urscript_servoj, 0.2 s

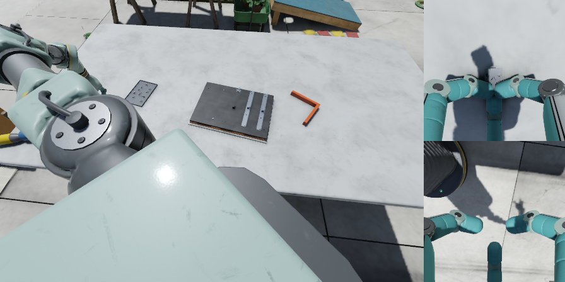R joints 102 68 -88 121 -122 124 -100, 385 -342 1028, 0 0 -100, 35 -93 0, 30, tips 0 -23 133, 20 12 133, -20 12 132. L joints 94 103 -144 51 -71 62 -44, 54 796 759, 0 -1 -100, 79 61 0, 0, tips 0 8 132, 7 -5 132, -5 -3 132. Torso joints 356. Base. Head 50 59. Camera 67 54 1375, 33 40 -85, 77 -64 0
servoj([1.7804, 1.1948, -1.5274, 2.1161, -2.1332, 2.1560, -1.7479]) # right
rq_move(201) # right
set_thumb([0.000, -0.023, 0.133]) # right
set_index([0.020, 0.012, 0.133]) # right
set_middle([-0.020, 0.012, 0.132]) # right
servoj([1.6489, 1.8060, -2.5154, 0.8843, -1.2307, 1.0848, -0.7759]) # left
rq_move(255) # left
set_thumb([0.000, 0.008, 0.132]) # left
set_index([0.007, -0.005, 0.132]) # left
set_middle([-0.005, -0.003, 0.132]) # left
set_torso([0.356])
set_base([0.000, 0.000, 0.0000])
set_head([0.8740, 1.0214])

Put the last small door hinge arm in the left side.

servoj([1.5891, 1.8198, -2.4335, 0.9106, -1.2626, 1.0973, -0.7606]) # left
set_thumb([0.000, 0.005, 0.131]) # left
set_index([0.003, -0.002, 0.130]) # left
set_middle([-0.002, -0.002, 0.129]) # left
set_base([0.000, 0.000, 0.0002])
